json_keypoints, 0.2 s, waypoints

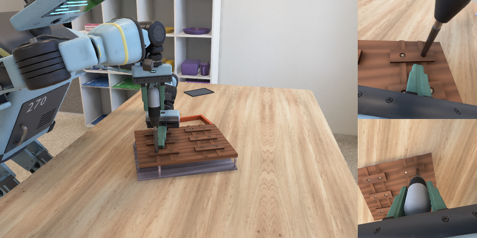R 545 -80 977, 5 -8 -100, -89 -46 -1, 37. L 551 -42 832, 16 -80 -57, -98 -18 -2, 0. Base. Camera 837 -894 1286, -24 90 -38, 97 25 -1
{"right": {"points": [538.9, -70.5, 1096.2, 570.4, -67.0, 977.1, 520.0, -92.8, 976.4]}, "left": {"points": [531.1, 54.4, 901.2, 540.7, -43.7, 832.0, 560.4, -40.0, 832.4]}, "base": [0.0, 0.0, 0.000]}

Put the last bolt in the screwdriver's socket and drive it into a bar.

{"right": {"points": [557.7, -63.8, 1097.4, 579.9, -62.5, 977.3, 538.8, -83.1, 978.3]}, "left": {"points": [533.2, 53.6, 877.3, 539.8, -40.9, 802.8, 559.5, -37.3, 802.8]}, "base": [0.0, 0.1, 0.000]}
